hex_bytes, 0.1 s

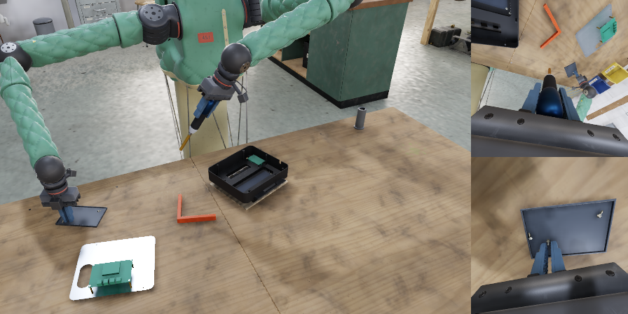R -600 898 948, 0 100 0, 100 0 2, 8. L -117 558 1053, -53 85 2, -63 -37 -68, 34. Camera 913, -1 57 82, 100 2 0

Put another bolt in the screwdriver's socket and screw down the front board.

800800800800800800FFF800800800800800800FFB
